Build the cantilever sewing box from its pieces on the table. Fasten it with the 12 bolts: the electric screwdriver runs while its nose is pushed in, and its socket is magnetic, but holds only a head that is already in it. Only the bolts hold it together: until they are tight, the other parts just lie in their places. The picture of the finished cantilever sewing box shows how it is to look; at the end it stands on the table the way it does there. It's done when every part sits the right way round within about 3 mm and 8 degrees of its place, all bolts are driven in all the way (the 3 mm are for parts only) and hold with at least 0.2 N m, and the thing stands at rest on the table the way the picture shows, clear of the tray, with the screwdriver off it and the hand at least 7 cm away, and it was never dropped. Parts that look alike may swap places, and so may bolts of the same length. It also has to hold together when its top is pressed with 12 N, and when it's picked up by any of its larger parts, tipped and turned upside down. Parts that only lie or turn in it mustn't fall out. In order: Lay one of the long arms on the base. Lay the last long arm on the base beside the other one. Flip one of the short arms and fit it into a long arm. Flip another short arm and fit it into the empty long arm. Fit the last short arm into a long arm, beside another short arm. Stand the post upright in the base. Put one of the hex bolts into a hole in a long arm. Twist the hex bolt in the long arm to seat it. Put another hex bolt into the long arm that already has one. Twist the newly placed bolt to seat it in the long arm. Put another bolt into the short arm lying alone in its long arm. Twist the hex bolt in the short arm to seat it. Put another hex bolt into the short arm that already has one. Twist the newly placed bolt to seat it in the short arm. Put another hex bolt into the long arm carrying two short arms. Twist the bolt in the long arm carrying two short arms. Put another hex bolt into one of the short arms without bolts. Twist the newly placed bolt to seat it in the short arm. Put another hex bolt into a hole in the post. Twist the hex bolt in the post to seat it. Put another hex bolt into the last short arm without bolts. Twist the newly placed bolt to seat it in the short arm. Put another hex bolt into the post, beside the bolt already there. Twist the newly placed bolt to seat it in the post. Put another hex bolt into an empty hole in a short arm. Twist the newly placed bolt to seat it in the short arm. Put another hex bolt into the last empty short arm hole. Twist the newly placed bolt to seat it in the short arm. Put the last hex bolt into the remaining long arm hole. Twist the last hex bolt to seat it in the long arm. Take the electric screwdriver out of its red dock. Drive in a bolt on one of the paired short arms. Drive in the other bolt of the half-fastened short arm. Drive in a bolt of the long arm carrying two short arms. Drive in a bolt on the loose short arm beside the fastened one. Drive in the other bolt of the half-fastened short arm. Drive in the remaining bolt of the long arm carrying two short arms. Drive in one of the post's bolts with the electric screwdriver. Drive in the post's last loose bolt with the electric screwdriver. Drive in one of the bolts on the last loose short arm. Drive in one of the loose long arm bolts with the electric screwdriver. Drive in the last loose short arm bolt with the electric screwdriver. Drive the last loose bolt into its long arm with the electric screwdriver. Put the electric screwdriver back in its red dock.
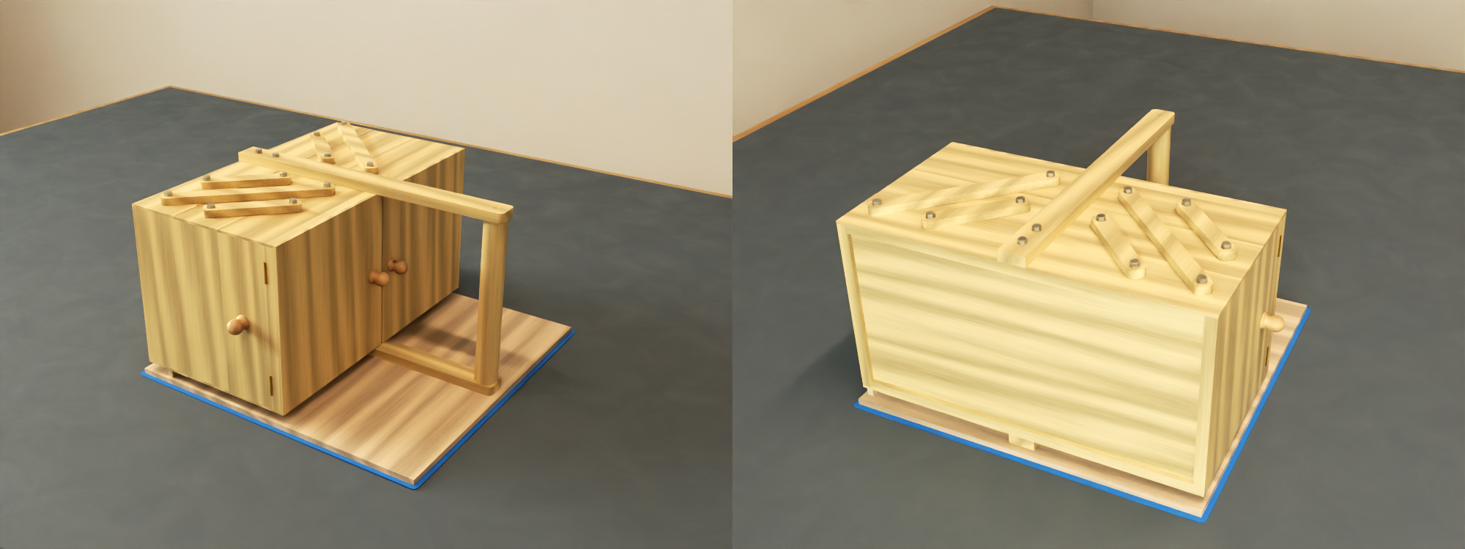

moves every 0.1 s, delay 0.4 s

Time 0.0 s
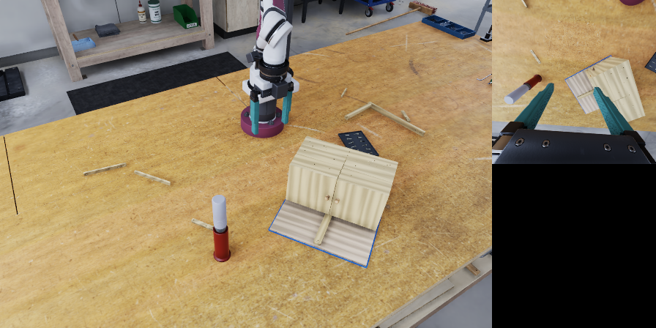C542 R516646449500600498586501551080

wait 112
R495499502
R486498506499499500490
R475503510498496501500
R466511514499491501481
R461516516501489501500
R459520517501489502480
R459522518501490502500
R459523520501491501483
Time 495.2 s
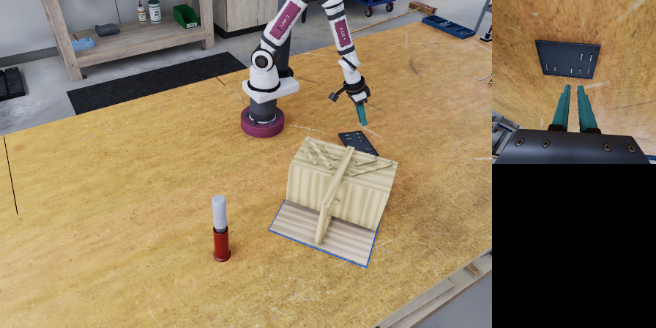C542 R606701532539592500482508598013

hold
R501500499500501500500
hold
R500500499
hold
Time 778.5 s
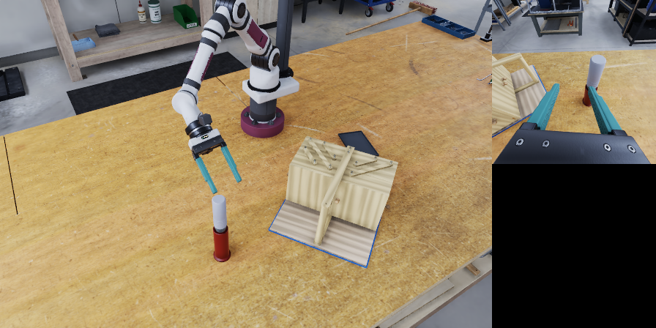C542 R486673419546556431413510451058

R501500499499500500500
hold
hold
hold
hold
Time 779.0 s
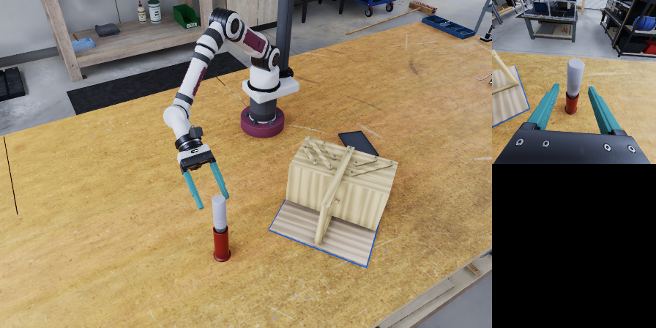C542 R480676410542552425412501452058

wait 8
R500500499
R503503494
R506507490500500500488
R507508488
R506507488
R506506489
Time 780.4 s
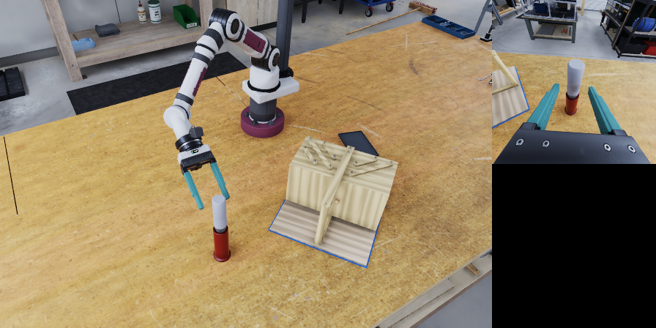C542 R481676409542551425413501451058

R505506491
R505506491
R505505492
R502503495
hold
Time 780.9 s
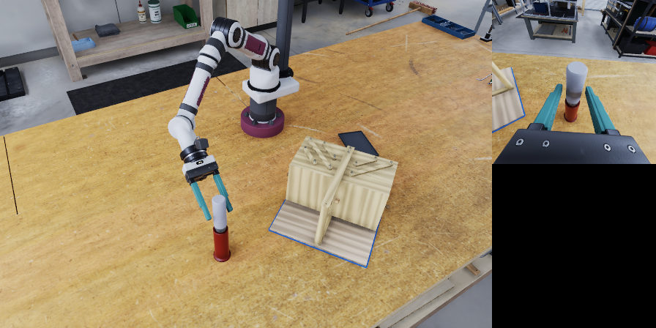C542 R484680403542551425413501451046

R500500500
hold
hold
R500500500500500500460
R500500500500500500460
R500500500500500500460
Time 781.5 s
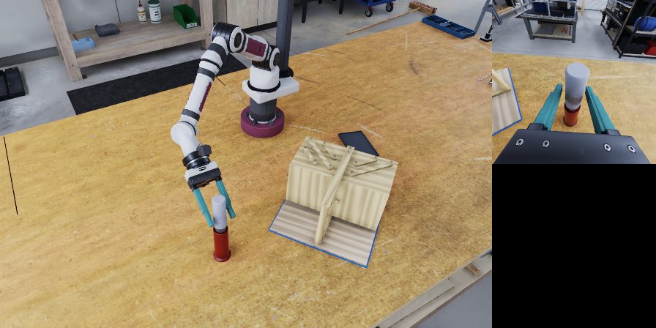C542 R486682400542551425413501451046

hold
R500500500500500500467
hold
hold
hold
hold
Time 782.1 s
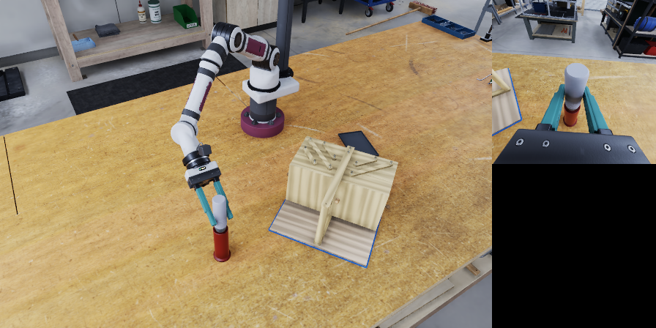C542 R486682400542551425413501452033

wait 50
R501499500
R501493500
R501485500
R500479501
R499475501
R499469500
R500463499
R500459499
R501458500
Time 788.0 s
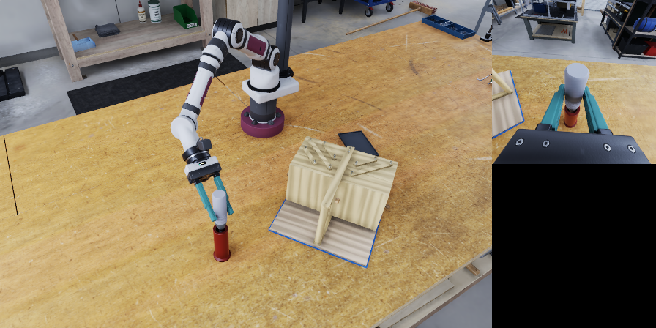C542 R486676400542551425412501452033

R506458504499499500500
R513460509499496500500
R524468518500491500500
R535476526500486500500
R541481531500483499500
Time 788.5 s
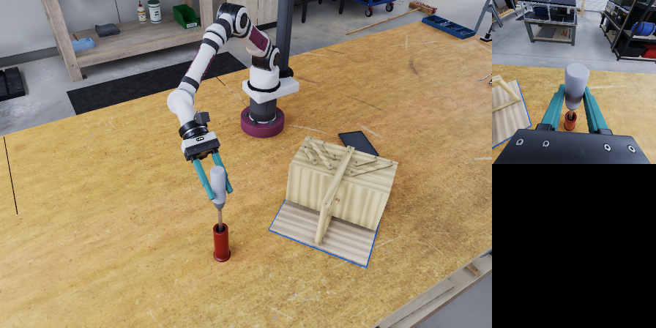C542 R486659400542551425412501452033

R542484532500483499500
R543487532500483500500
R544489532500482500500
R543490532500482499500
R543491532501483499500
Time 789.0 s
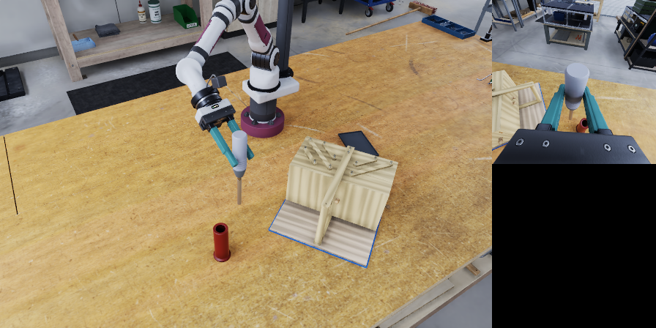C542 R501640411554551433422500437033

R543492533501483500500
R543493533500483499500
R543495532500482499500
R542497532500482499500
R539500530500483499500
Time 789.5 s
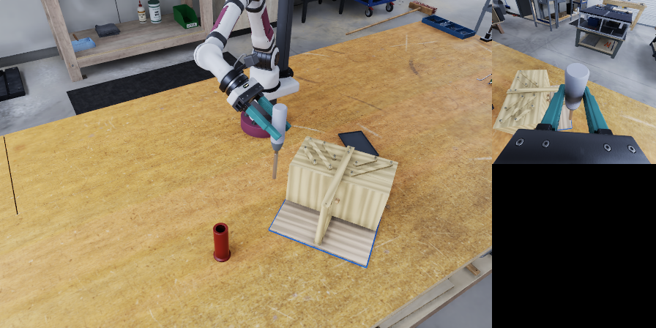C542 R524634429572551453445500416033

R535504526500485500500
R525509519500490500500
R514511511500495499500
R506507505
hold
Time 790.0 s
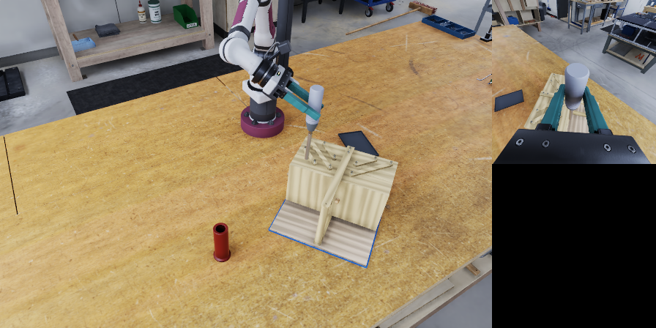C542 R546632446583551477473500404033

hold
hold
hold
hold
hold
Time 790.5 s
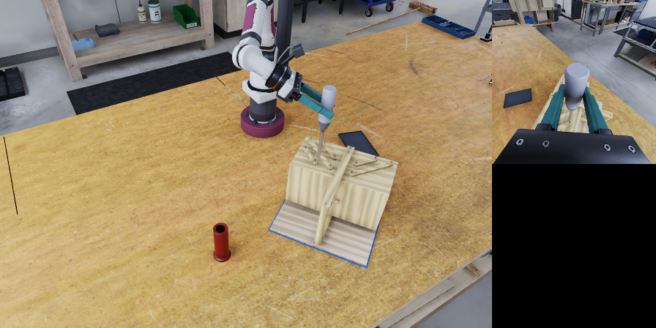C542 R554636452585551485483500402033

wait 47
R499500500
R497502500
R495504500501500500500
R495504500
R498503500
R500503500
R500502500
R499502500
hold
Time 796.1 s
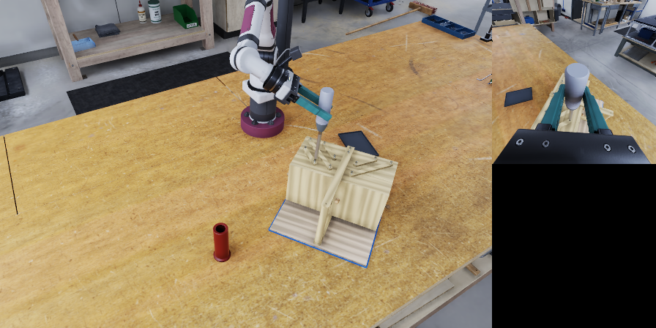C542 R552638452585551485483501402033

R500501500
R500501500
R500501500
R500501500
R500502500
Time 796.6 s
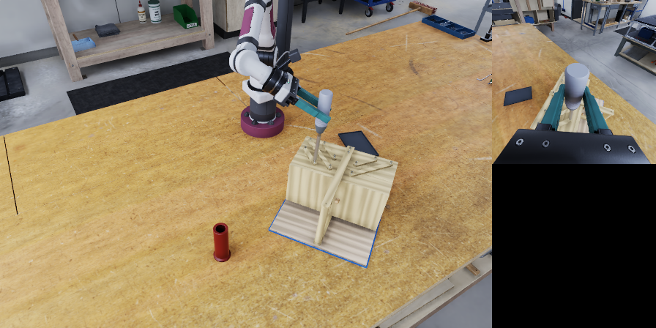C542 R552639452585551485483501402033

hold
R500502500
R500503500
hold
R500503500
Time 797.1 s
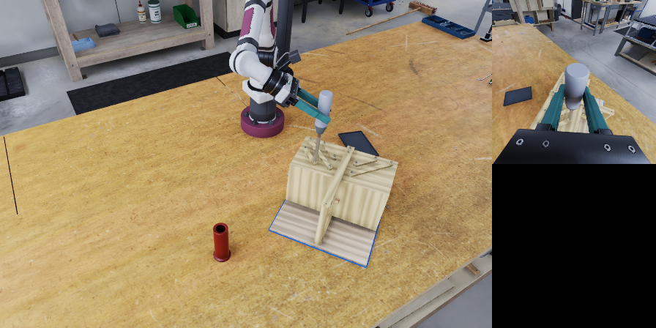C542 R552640452585551486483501402033

hold
hold
R500503500
hold
hold
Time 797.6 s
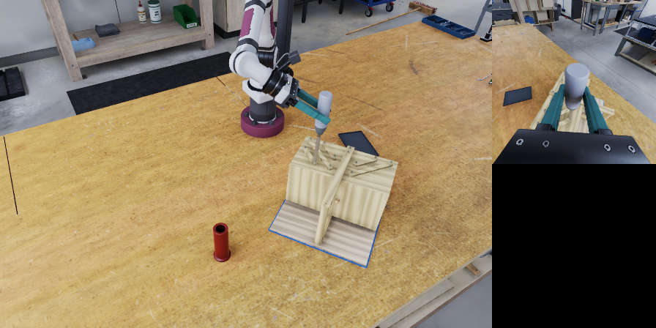C542 R552640452585551485483501402033

R501502500
hold
R500502501
hold
R500502500
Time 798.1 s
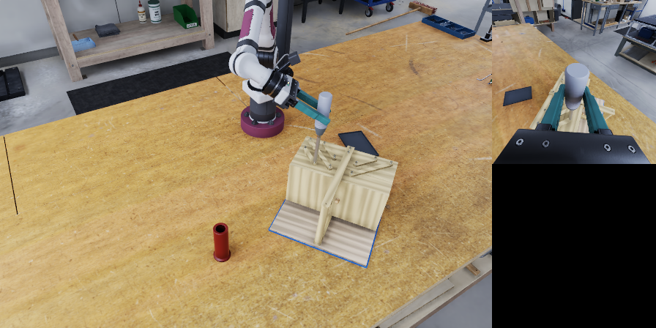C542 R552641452585550486482501402033

hold
hold
hold
hold
hold
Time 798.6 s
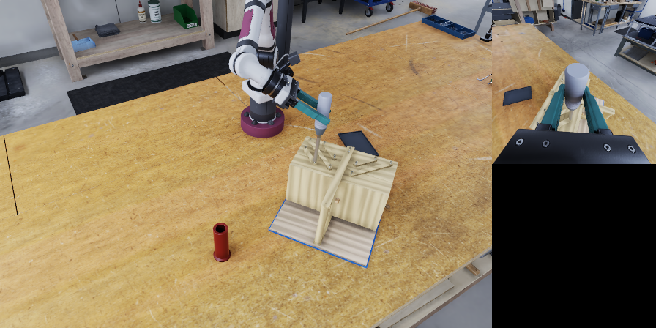C542 R552641452585550485482501402033

R500502500
R501503500
hold
R500503500
hold
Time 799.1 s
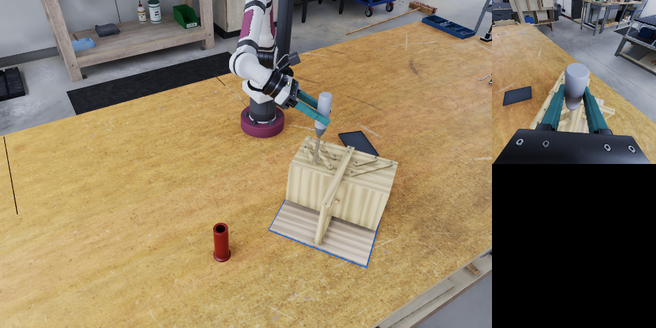C542 R552641452585551485482501402033

hold
hold
hold
hold
R500503500
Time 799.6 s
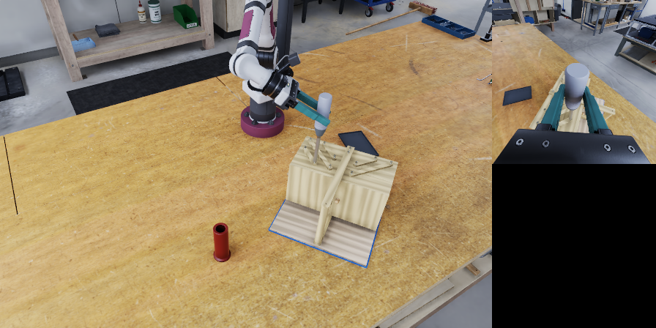C542 R552641452585551486483501402033

hold
hold
hold
R501503500
hold
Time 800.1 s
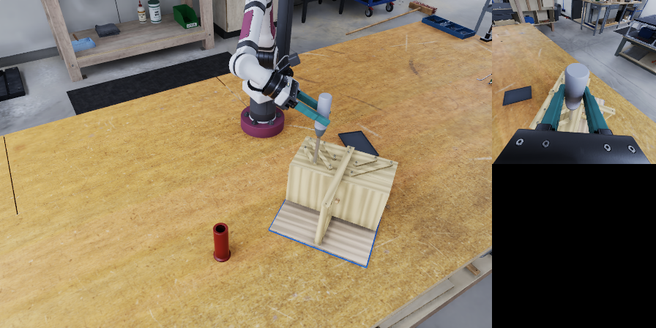C542 R552642452585550486483501402033

hold
hold
R500503500
hold
hold
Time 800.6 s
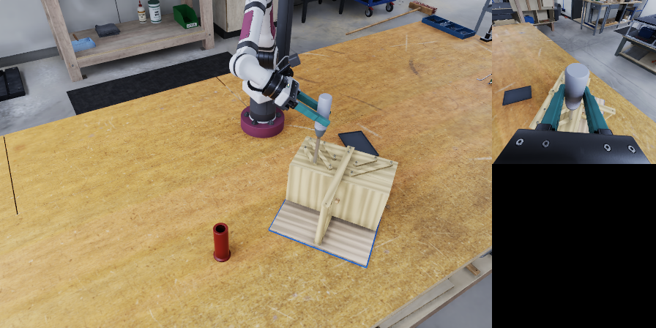C542 R552642452585551485483501402033

hold
hold
hold
R500503500
hold
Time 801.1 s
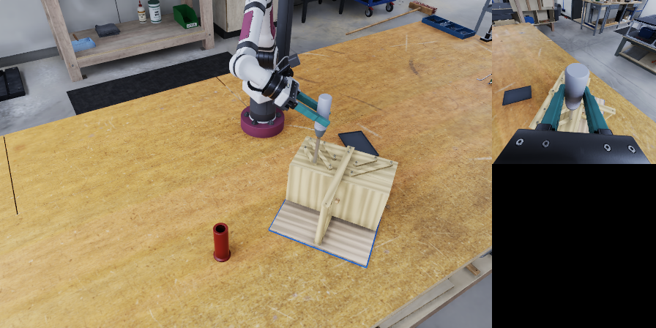C542 R552642452585551485483501402033

hold
R501503500
hold
hold
R500503500
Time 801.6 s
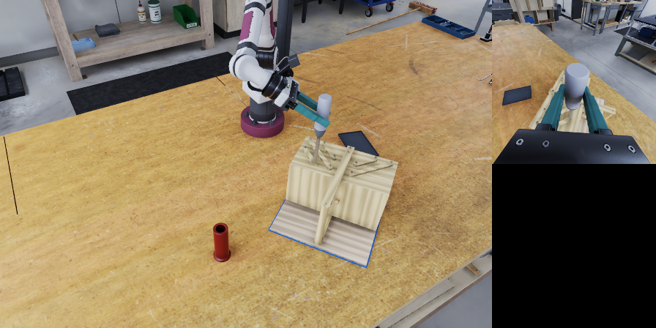C542 R552642452585550485483501402033

hold
hold
hold
R500503500
hold
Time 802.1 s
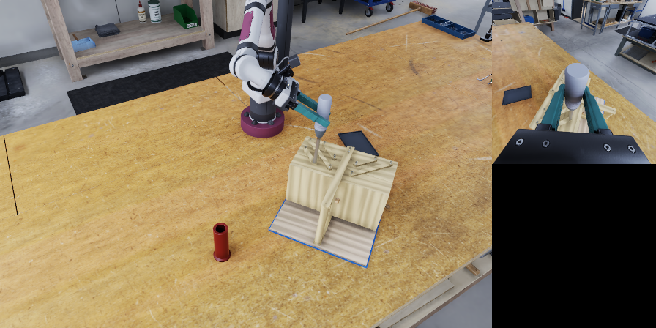C542 R552642452585551485483501402033

hold
hold
hold
hold
hold
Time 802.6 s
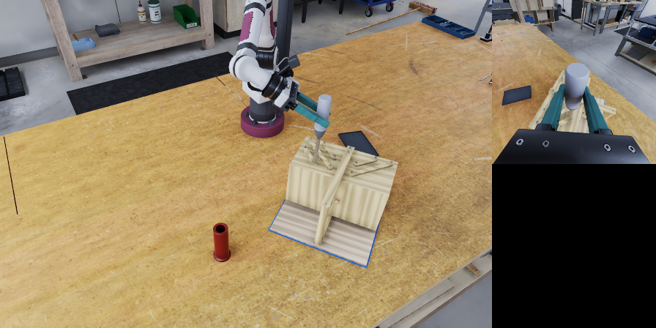C542 R552643452585550485483501402033

hold
hold
hold
hold
hold
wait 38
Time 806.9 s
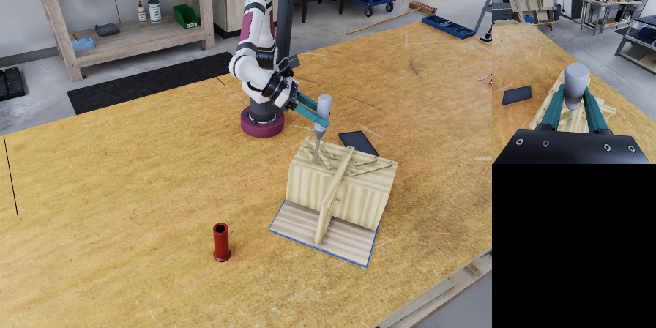C542 R552643452585550485483501402033

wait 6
R500501500
R500495500
R500489504
R498484511
R496484519
R494491526
R494496527
R495499523
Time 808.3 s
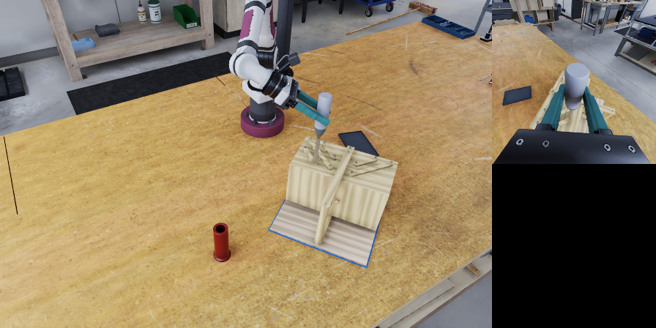C542 R552641452585551485483501402033

R497499516
R499499507500499499500
hold
hold
hold
